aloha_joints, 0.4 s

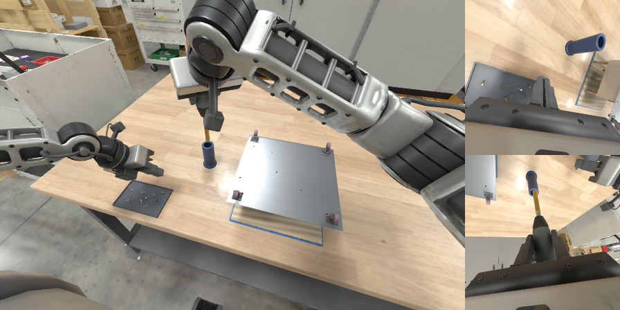R joints 80 -7 -66 91 45 -88 49, 456 182 304, 54 41 -74, -60 80 0, 34. L joints 33 88 -59 119 -102 37 45, 392 322 79, 41 -31 -86, 14 -91 39, 2. Torso joints 392. Base. Head 16 46. Camera 118 22 506, 67 19 -72, 27 -96 0
[0.583, 1.536, -1.037, 2.084, -1.786, 0.653, 0.786, 0.02, 1.392, -0.129, -1.160, 1.581, 0.780, -1.542, 0.863, 0.31, 0.392, 0.000, 0.000, 0.000, 0.273, 0.801]

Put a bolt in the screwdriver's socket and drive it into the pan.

[0.553, 1.548, -1.050, 2.062, -1.510, 0.455, 0.294, 0.00, 1.400, -0.130, -1.152, 1.621, 0.776, -1.590, 0.909, 0.00, 0.392, 0.000, 0.000, 0.000, 0.275, 0.801]
